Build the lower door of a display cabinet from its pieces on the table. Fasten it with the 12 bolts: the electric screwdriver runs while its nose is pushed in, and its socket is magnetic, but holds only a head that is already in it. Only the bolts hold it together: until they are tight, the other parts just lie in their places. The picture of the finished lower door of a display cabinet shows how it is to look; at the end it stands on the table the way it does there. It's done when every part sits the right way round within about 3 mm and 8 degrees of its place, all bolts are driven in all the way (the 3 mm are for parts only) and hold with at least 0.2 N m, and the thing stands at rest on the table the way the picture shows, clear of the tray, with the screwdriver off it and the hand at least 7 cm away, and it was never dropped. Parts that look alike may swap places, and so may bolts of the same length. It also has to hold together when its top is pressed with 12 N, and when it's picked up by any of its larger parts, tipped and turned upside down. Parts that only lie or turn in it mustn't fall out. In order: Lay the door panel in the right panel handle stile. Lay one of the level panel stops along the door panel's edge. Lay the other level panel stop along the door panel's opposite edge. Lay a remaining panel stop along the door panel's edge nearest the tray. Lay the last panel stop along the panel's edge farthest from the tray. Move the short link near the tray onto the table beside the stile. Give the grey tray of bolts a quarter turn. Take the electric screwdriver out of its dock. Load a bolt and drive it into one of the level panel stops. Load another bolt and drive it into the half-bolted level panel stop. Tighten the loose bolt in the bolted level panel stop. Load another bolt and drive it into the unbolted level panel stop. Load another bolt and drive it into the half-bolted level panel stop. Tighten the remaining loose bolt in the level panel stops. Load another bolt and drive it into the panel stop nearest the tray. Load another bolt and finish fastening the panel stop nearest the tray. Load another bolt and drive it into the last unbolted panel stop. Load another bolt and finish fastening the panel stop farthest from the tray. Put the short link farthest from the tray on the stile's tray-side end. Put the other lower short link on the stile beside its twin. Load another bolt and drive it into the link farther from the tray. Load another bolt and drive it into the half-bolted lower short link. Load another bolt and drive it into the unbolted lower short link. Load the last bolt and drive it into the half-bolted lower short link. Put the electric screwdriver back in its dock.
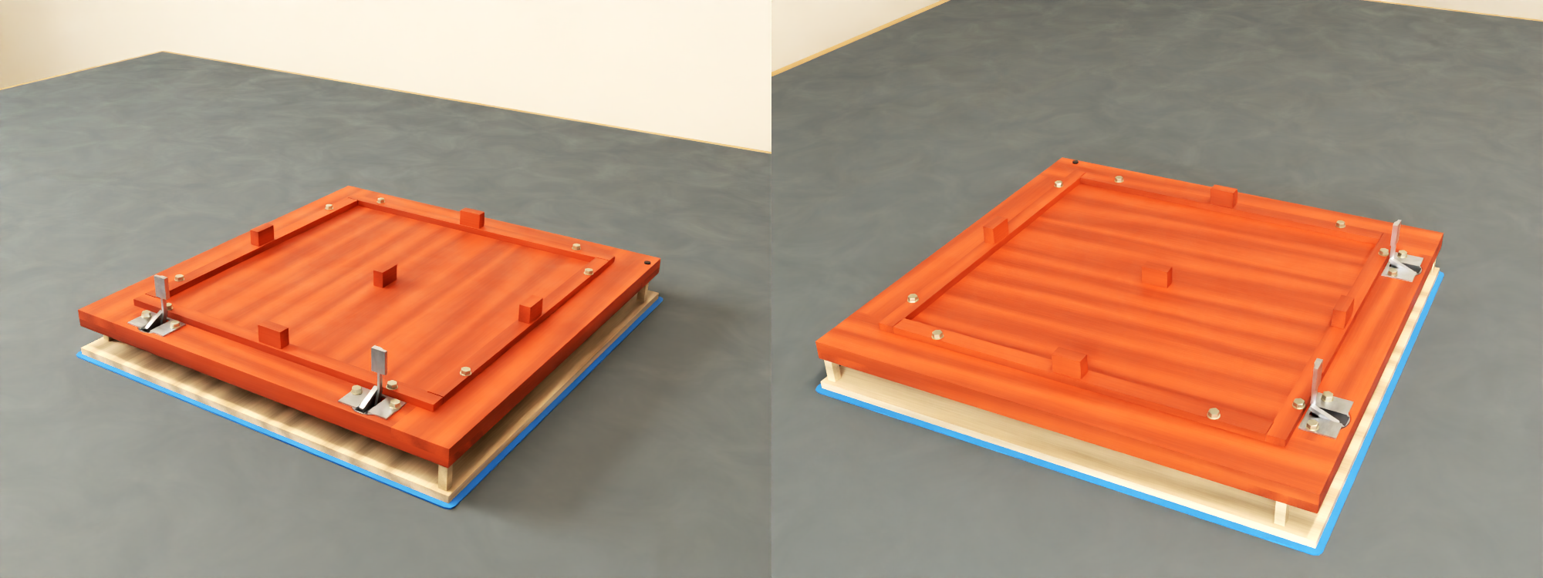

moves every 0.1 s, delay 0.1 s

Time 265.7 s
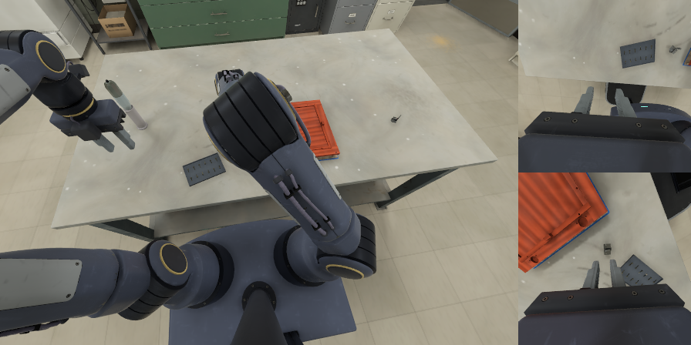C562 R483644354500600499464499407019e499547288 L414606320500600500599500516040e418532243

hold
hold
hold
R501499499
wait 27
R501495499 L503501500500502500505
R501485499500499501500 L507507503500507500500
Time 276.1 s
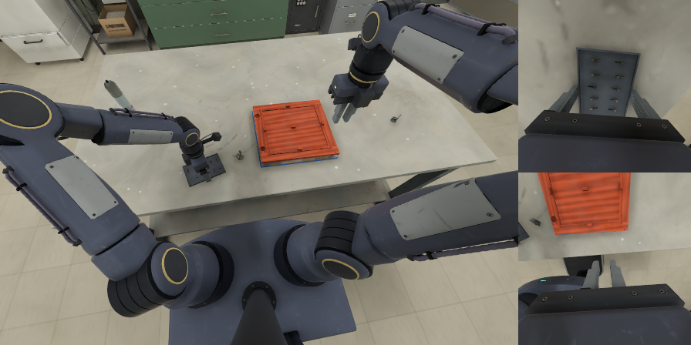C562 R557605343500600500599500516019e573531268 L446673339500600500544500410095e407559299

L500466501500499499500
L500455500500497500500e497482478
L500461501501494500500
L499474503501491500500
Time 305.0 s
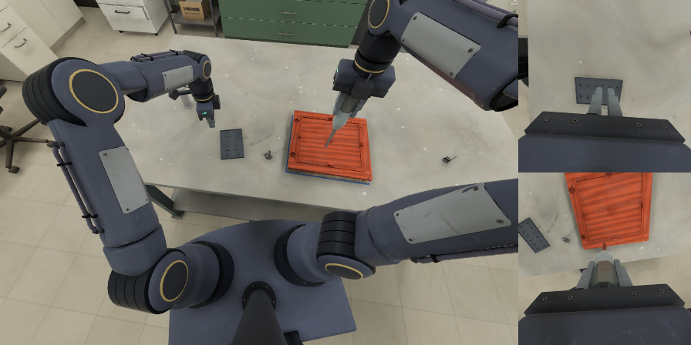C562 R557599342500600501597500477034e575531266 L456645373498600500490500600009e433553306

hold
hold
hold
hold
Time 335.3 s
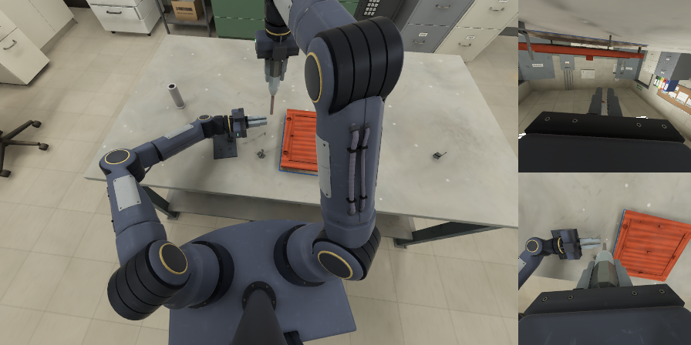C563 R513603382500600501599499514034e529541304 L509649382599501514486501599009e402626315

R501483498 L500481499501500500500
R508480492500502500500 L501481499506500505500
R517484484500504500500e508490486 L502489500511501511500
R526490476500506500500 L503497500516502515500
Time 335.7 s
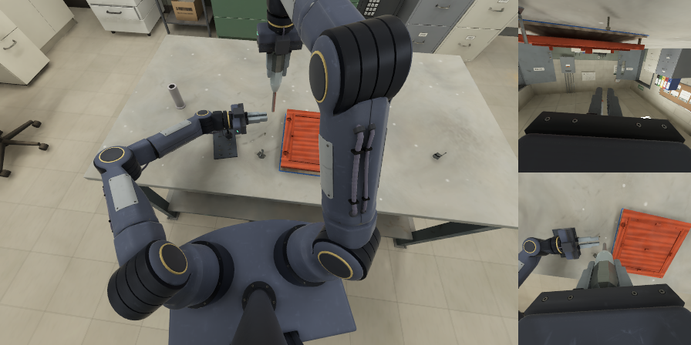C563 R517597379500600501599499511034e531538301 L509643382599507514487491599009e401620316

R533496471500508500500 L503502501518503518500
R535500469500509500500 L503505501519504519500
R536500468500510500500 L502505501520505519503
R534500469500509500500 L502505501518506518503
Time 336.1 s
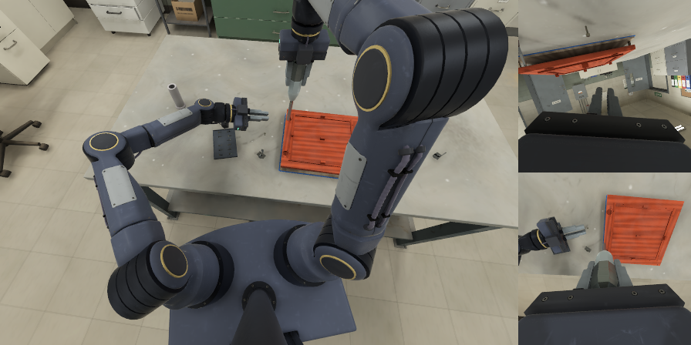C563 R533597364500600501600500496034e542531288 L510646383594533513501458591009e404607318

R535500468500509500500 L502505501518508519503
R535500468499509500500 L502505501518509519503
R534499468499509500500 L501505501517510518496
R532499470500508500500 L501505501516511518500
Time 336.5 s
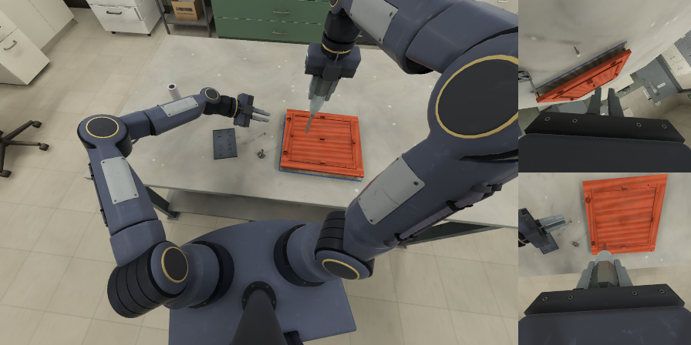C563 R546598353500600501599500484034e558528275 L511648384585551512524442578006e411594320

R529500471500508500500 L501505501515513519500
R523500477500506500500 L500505500515514519500
R516500484500504500500 L500504501514514518500e522485503
R508499491 L500504501513515518500
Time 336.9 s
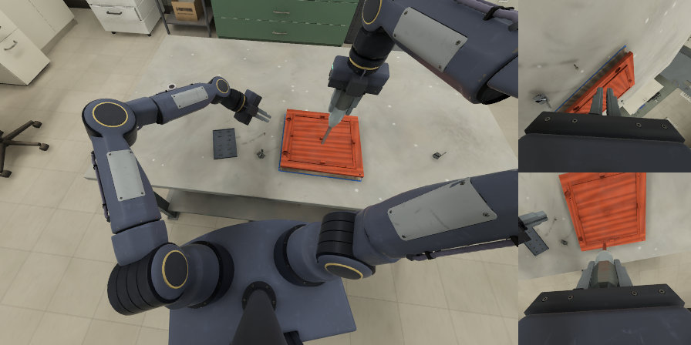C563 R556599343500600501597500475034e574531267 L511650384570571510555437555006e420585322

R502498496 L499504501512517518504
L499504501511517517504
L499504500511518518503
R499498499500501500500 L499503500509519517500
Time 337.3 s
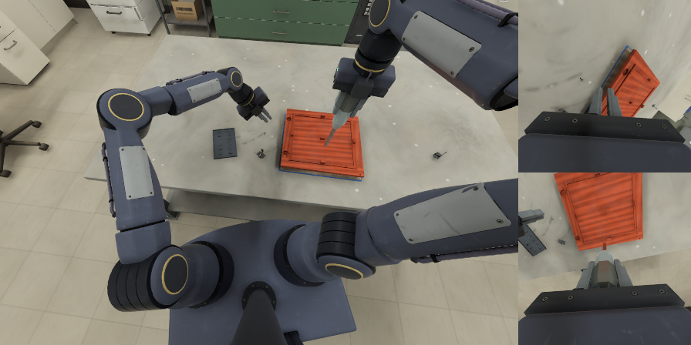C563 R557599342500600501597500475034e575532266 L511652385551585508581449527010e431580323

L499503500508519517490
L499504500507519517500
L500502500505520517500
L499502501504521517500
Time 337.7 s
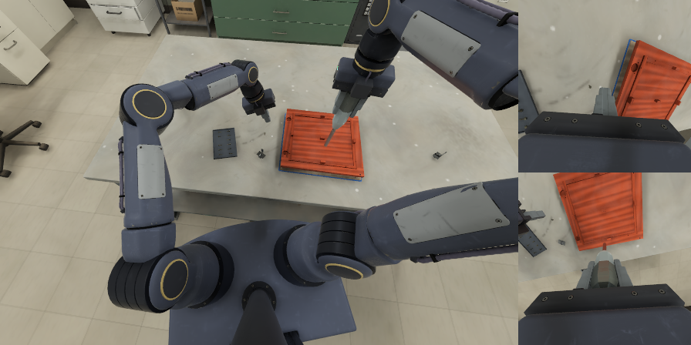C563 R557599342500600501597500474034e575531266 L510654386530595505595470496000e444580324

L499503500503522516500
L498502500502521515500
L498501500501519514500
L499501500500515512500
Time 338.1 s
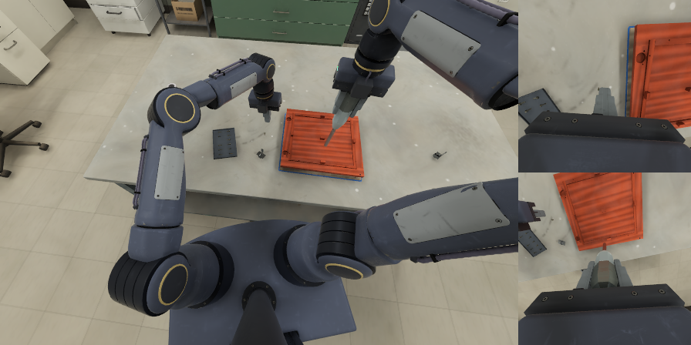C563 R557599342500600501597500474034e575531266 L510655386506600501592495462000e457583325

L500501500500511508500
L499500499500506505500
hold
hold
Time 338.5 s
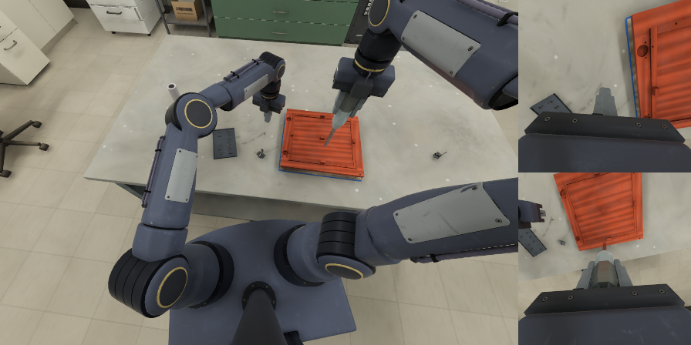C563 R557599342500600501597500474034e575531266 L509656386500600500589501455000e463585325

hold
hold
hold
hold
hold
hold
hold
L499499499
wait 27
L499505499
L499515499
L498524498
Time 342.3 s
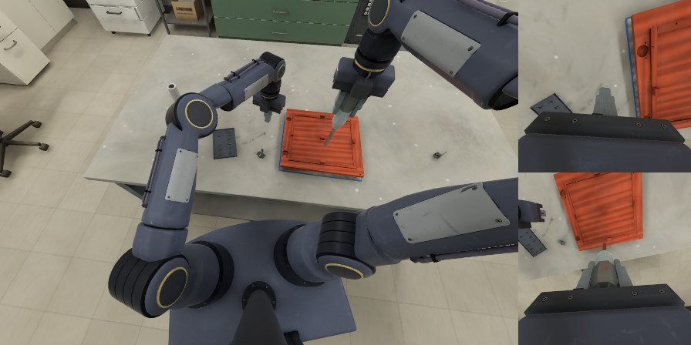C563 R557599342500600501597500474034e575531266 L510657386500600501589500455000e463586325

L499526498
L499523498
L499519498
L498511498e495507503
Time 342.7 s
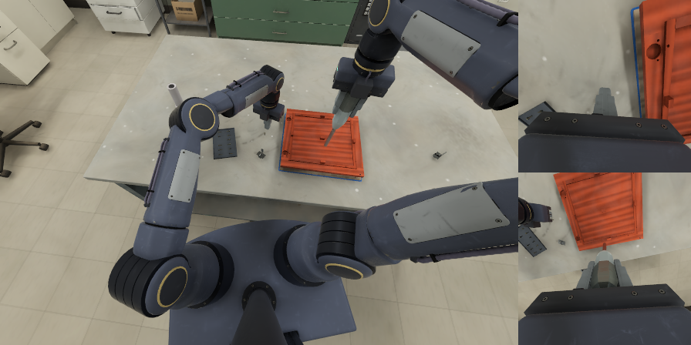C563 R557599342500600501597500474034e575531266 L509668386500600500589500455000e462590326

L497504496
R499498498 L497500495
L497500494
L497499494
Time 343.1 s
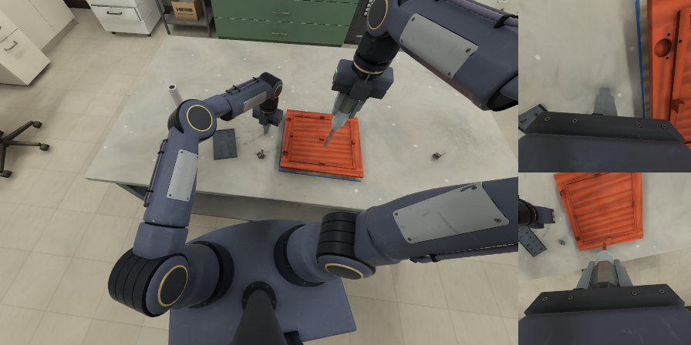C563 R557600342500600501597500474034e575531266 L509672385500600501589500455000e460591327

L497498494
L497498494
L497497495
L498490497500500499514
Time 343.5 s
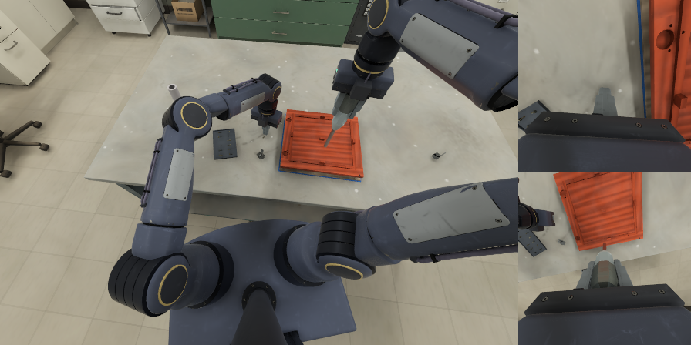C563 R557600342500600501597500474034e575531266 L508671382500600501589501455000e458589327

L499480498500500499507
L499470498500500500510
L499463498
L500464499500500500503
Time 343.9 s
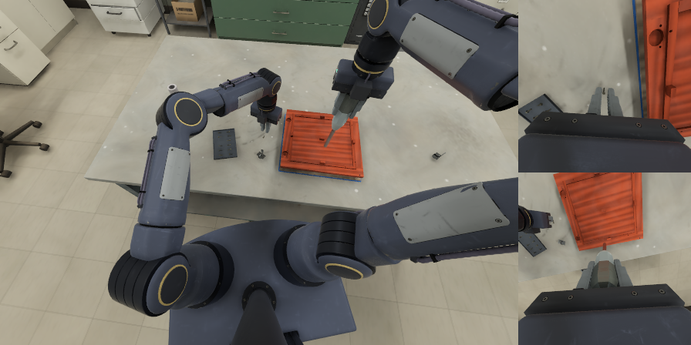C563 R557600342500600501597500474034e575531266 L507662382500600501589500455004e457582325

L500471499
L499483499
L499492499
hold
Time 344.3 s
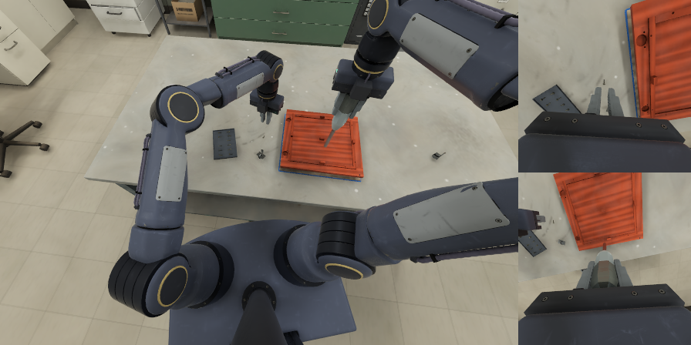C563 R557600342500600501597500474034e575531266 L507652382500600500589500455012e457579323

hold
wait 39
L499501499
L499509498
L498518498500499500503
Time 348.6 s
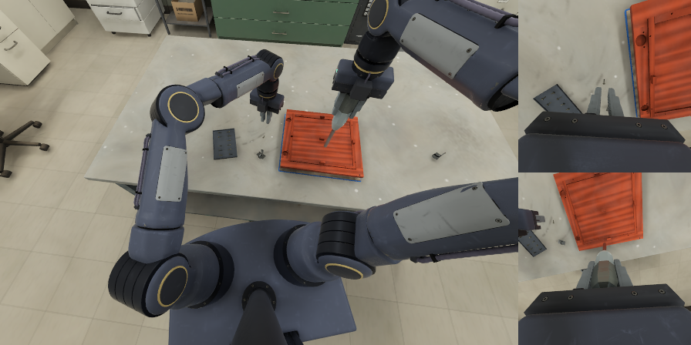C563 R557600342500600501597500474034e575531266 L507653382500600500589500455012e457580324

L497526498500498500500
L497529497500498500500
L498525497500498500495
L499519498
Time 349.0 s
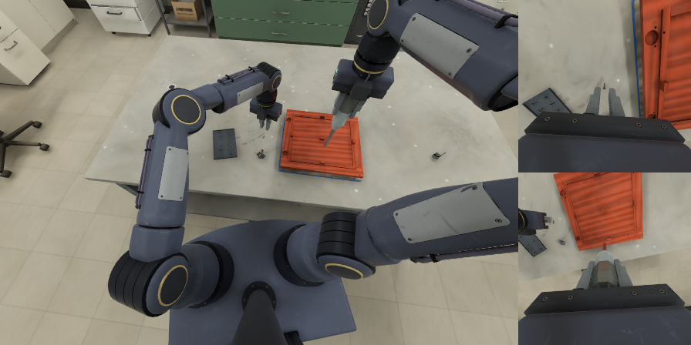C563 R557600342500600501597500474034e575531266 L507665381500600500591500458015e457584325

L499514498e498510503
L499509498501500500505
L500504499
hold
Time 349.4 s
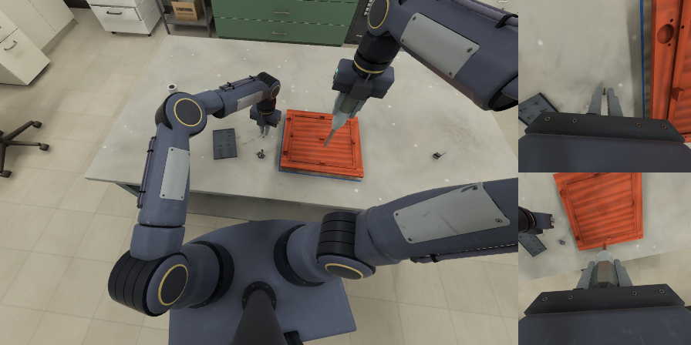C563 R557599342500600501597500474034e575531266 L507669381500600501591500458010e456586326

hold
L499499499
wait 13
L499501499
L499506499500498500500
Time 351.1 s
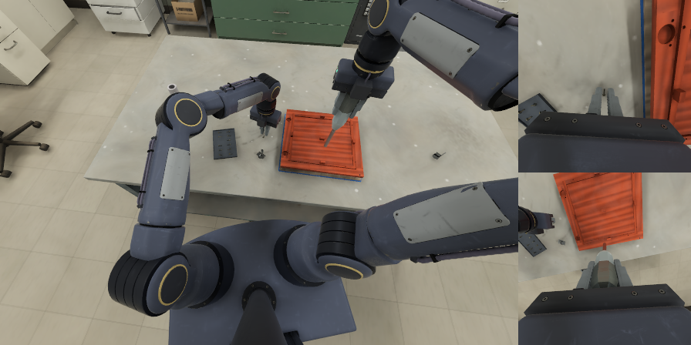C563 R557599342500600501597500474034e575531266 L507670381500600501591500458010e456586326

L500509499500497500500
L500509499500498500500
L500507499
hold
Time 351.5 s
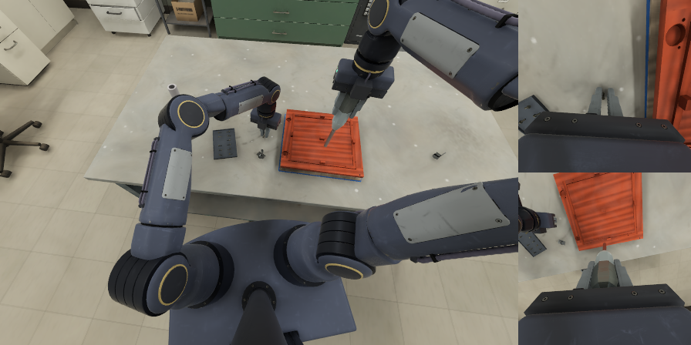C563 R557599342500600501597500474034e575531266 L507673381500600501592500461010e457588327

hold
L499501499500500500490
hold
hold
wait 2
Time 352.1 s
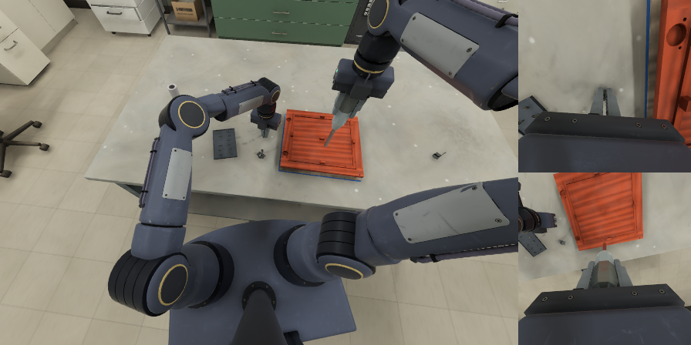C563 R557599342500600501597500474034e575531266 L507673381500600501592500461002e457588327

hold
hold
hold
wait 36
L498496500
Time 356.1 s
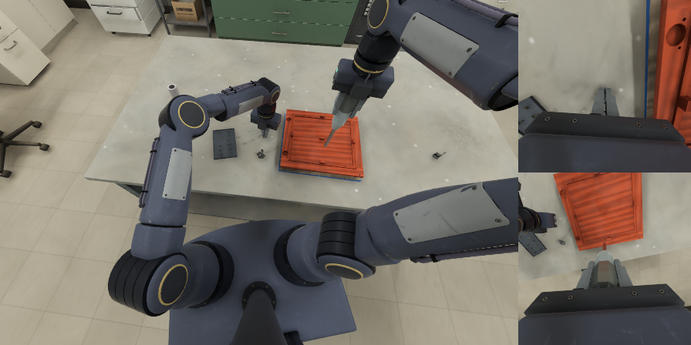C563 R557599342500600501597500474034e575531266 L507673381500600501592500461001e457588327

L498486500
L499476499500498498500
L500472498500494496500
L500476499500489493500
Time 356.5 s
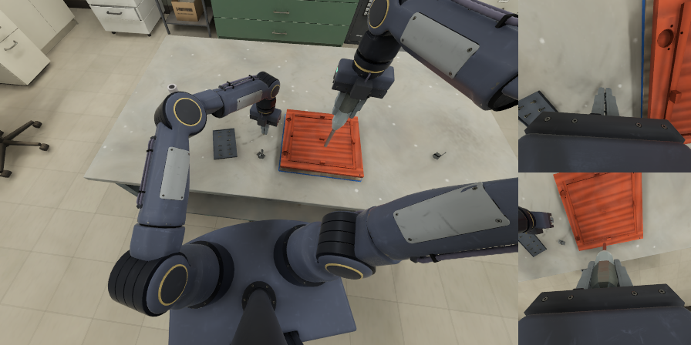C563 R557599342500600501597500474034e575531266 L507664381504600501594497467001e455584325

L500486499500483489500
L500494499500479486500
L501497499499478485500
L501496499497479484500
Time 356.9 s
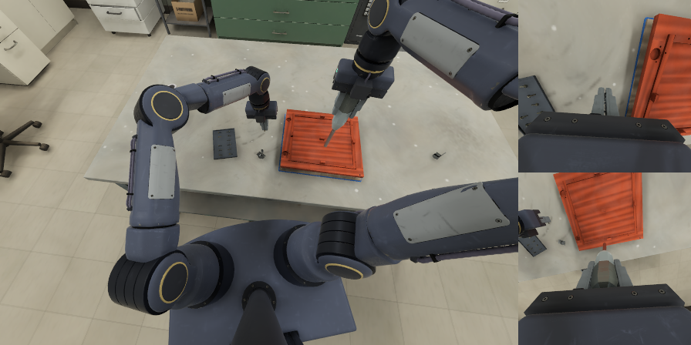C563 R557599342500600501597500474034e575531266 L508661381523597504597477497001e445579324

L501495499496480484500e472503499
L500495499495479484500
L500496499494479484500
L500495500493480484500
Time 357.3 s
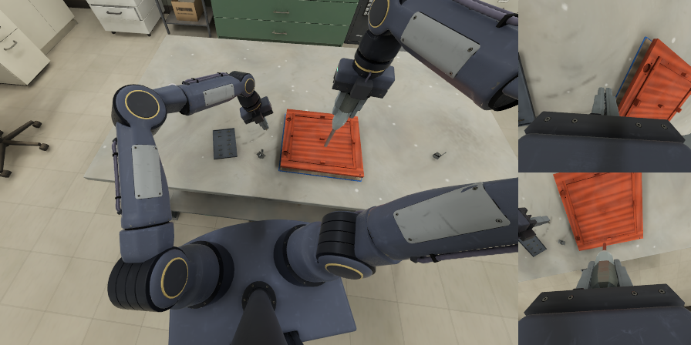C563 R557599342500600501597500474034e575531266 L508659381544590507585456529001e434580323

L501495500492481484500
L500495499490481484500
L500495499490483484500
L499495499489483484500
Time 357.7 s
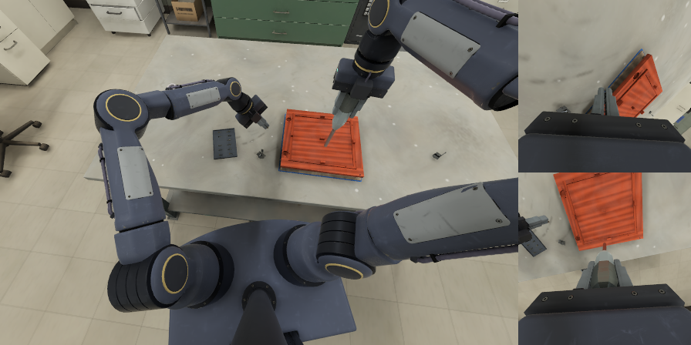C563 R557599342500600501597500474034e575531266 L509657382562578509561445557001e424583322

L499495499488484483500
L500495499487485483500
L500495499486485483500
L500494499485486483500
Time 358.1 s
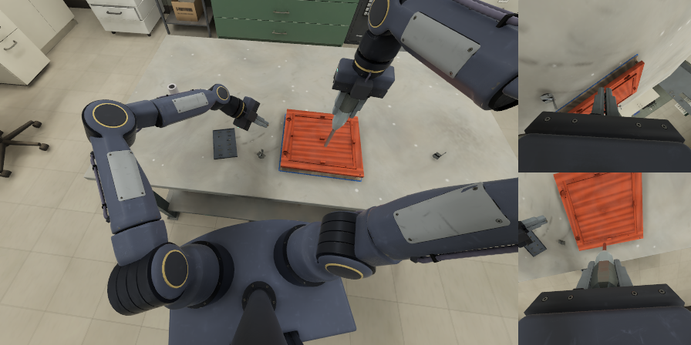C563 R557599342500600501597500474034e575531266 L509656382576564511535446577001e415589321

L499494499485487483500
L499494499484488483500e482528497
L499494499483489483500
L499494499483490483500
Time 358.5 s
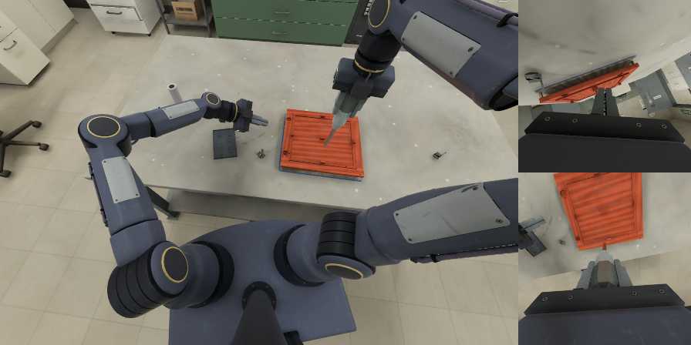C563 R557599342500600501597500474034e575531266 L509653382588546512507462592001e407600319

L499493499483492483500
L499494499482493483500
L499494499483494484500
L499495499486495486500
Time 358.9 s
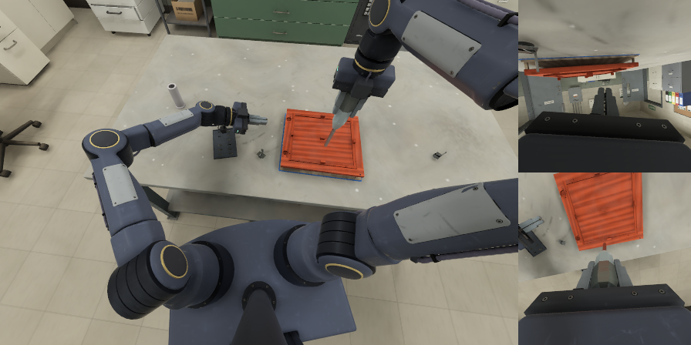C563 R557599342500600501597500474034e575531266 L508650382595527513490488599001e403610318

L499496499490497490500
L499497499494499494500
R500498499
hold
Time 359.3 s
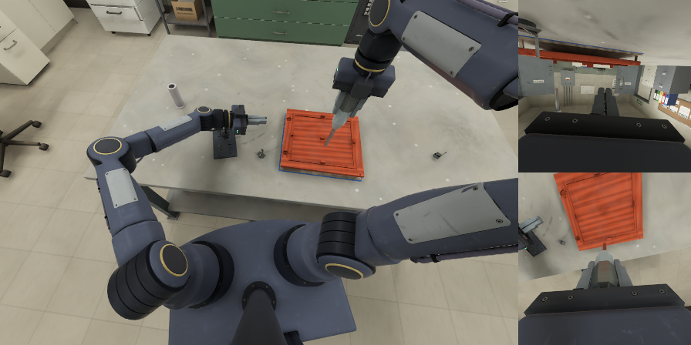C563 R557599342500600501597500474034e575531266 L508649382597519513486500599001e402615317

hold
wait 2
R498498500500499500500
R491498505500498500500
R481498512500496500500
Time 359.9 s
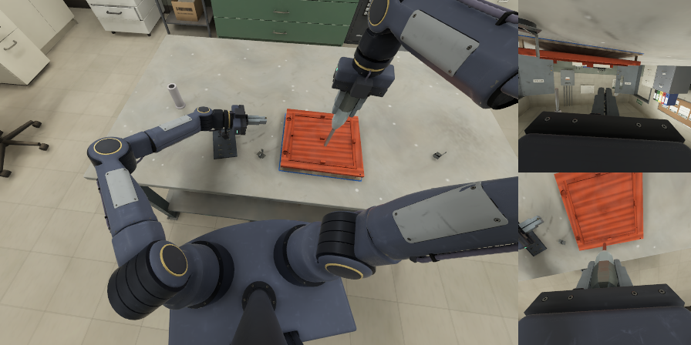C563 R554599344500600500597500476034e572531267 L508649382597519513487500599001e402615317

R471498521500493499500e452489521
R464499527500492499500
R460499530500491500500
R458499532501491500500
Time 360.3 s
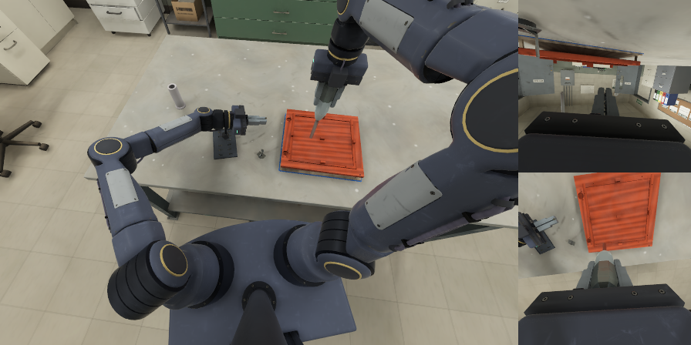C563 R541599355501600500599499487034e552528278 L508650382597519513486500599001e402615317

R459499531501491500500
R460499530500491500500
R459499530500490501500
R459500530501491501500
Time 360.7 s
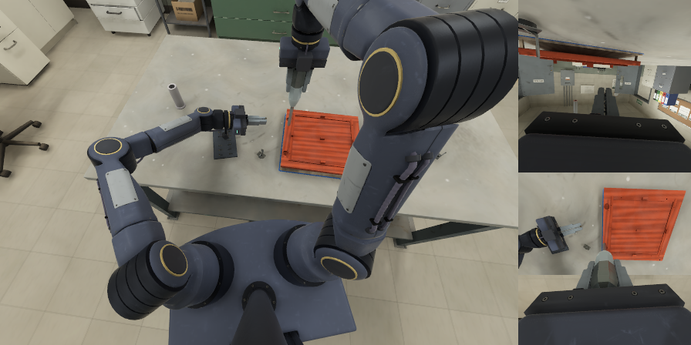C563 R523600369501600500600499501034e536533292 L508650382597519513486500599001e402615317

R461500528501491500500
R465499526501492500500
R475498520501494500500
R483498513500496501500
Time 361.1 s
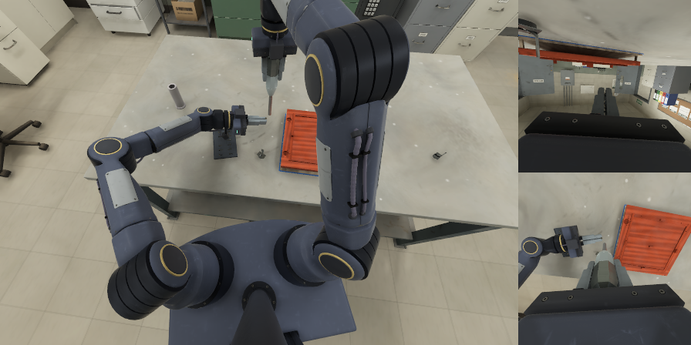C563 R508600381501600500599499513034e527541303 L508650382597519513487500599001e402615317

R492498506
hold
hold
R501498498
hold
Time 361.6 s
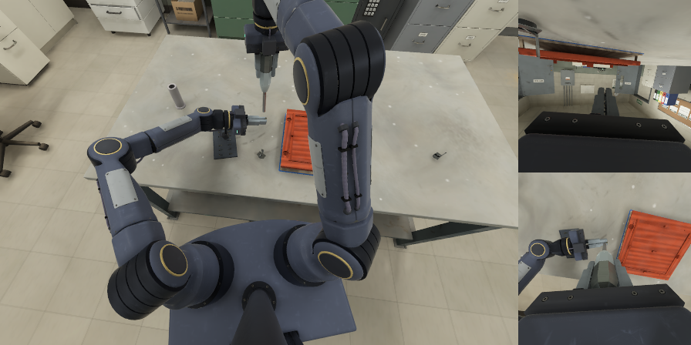C563 R506600382500600500599500514034e526542306 L508650382597519513487500599001e402615317

hold
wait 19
R501500499
R504508498
R507515497e498500498
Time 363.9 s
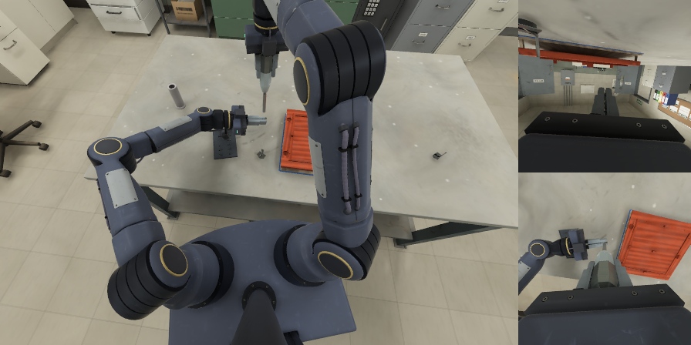C563 R507603382500600500599500514034e526542305 L508650382597519513487500599001e402615317

R506516497
R503512498
R501507498
R501503498
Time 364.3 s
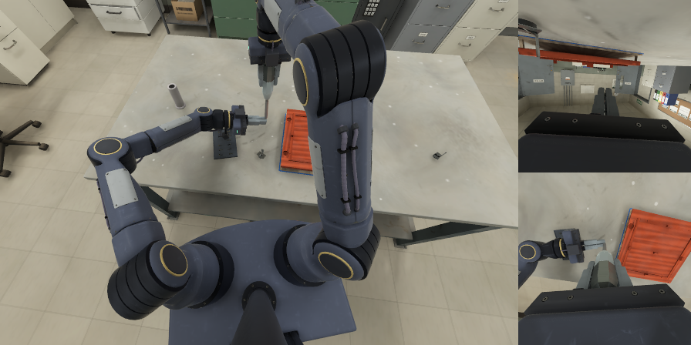C563 R508608381500600500599500514034e525542305 L508650382597519513487500599001e402615317

R501500499
R501500500
R500500501
R499501500
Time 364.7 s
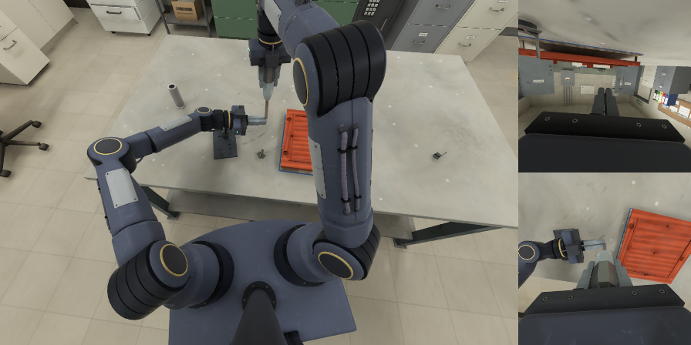C563 R508609382500600500599500514034e525542305 L508650382597519513486500599001e402615317

R500502499
R500503498 L500497499500500499500
R501504498
R501505498 L501497499500500498500
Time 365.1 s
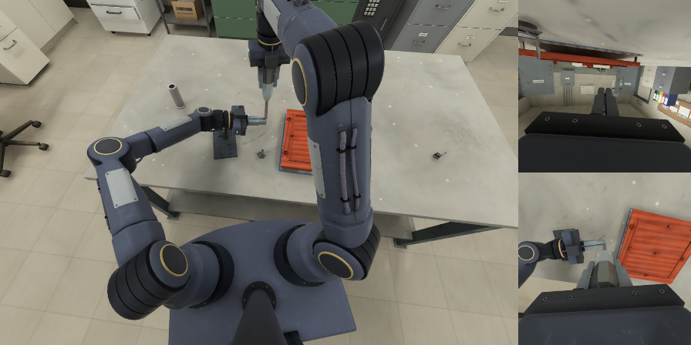C563 R508609382500600500599500514034e525542305 L508650382597519513486500599001e402615317

L502497499501500495500
R500503499 L501496499501500493500
L501496499501500492500
L501496499501500491500
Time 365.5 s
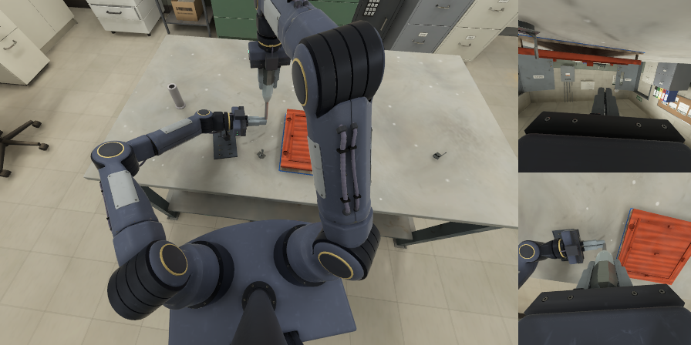C563 R508610382500600500599500514034e525542305 L508650382598511513487500599001e402620316

R501502499 L502498499501500491500
L501498500502499492500
hold
L500497499500500498500
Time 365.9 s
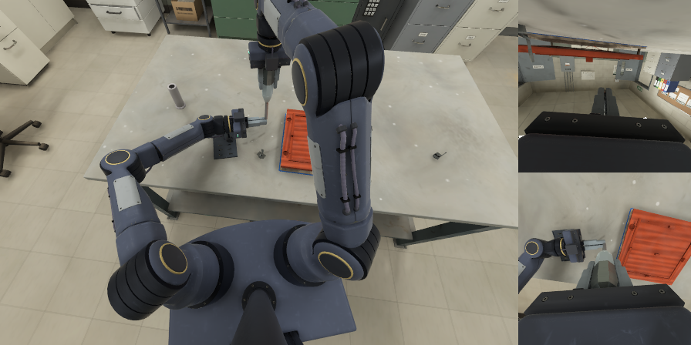C563 R508610382500600500599500514034e525542305 L509650382599501514486500599001e403628315

R500500498
R501499498
R501498499
R501497499
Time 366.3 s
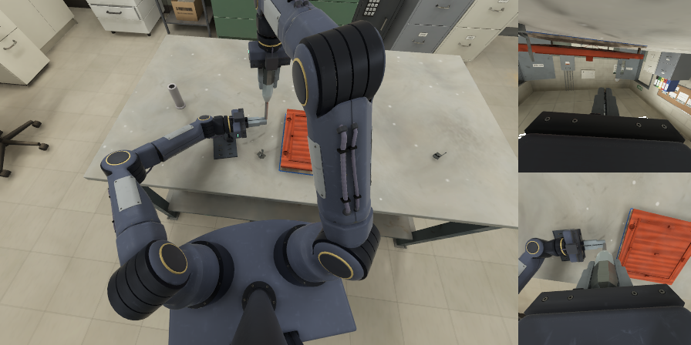C563 R508610382500600500599500514034e525542305 L509650382599501514486501599001e403628315

hold
hold
hold
hold
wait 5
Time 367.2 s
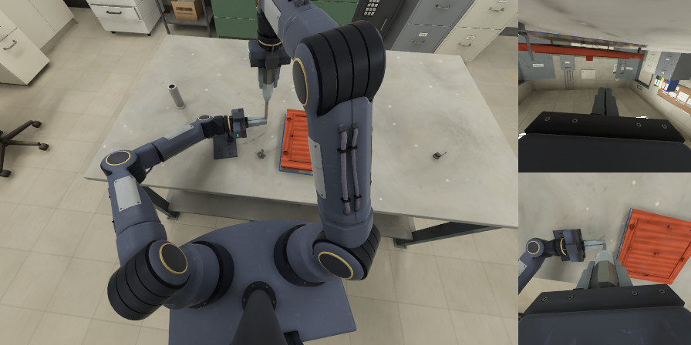C563 R508610382500600500599500514034e525542305 L509649382599501514486501599001e403628315

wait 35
R500498498 L501499499500500500514
L501499499500500500506
hold
R500498499
